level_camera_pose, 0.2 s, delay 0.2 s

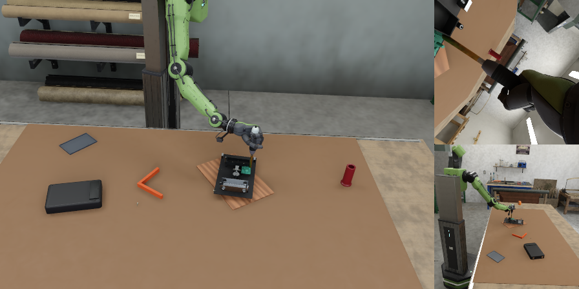R 219 984 1306, 41 6 -91, 91 3 41, 0, tips 35 64 103, 20 38 67, 5 37 67, -10 35 60. Base. Camera 1953, 3 60 80, 100 -4 0
R555746577541506409591503541000t500500500i500500500m500500500r500500500 B500500500

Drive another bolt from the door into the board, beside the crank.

Rt499501500i501507490m501510492r499509492
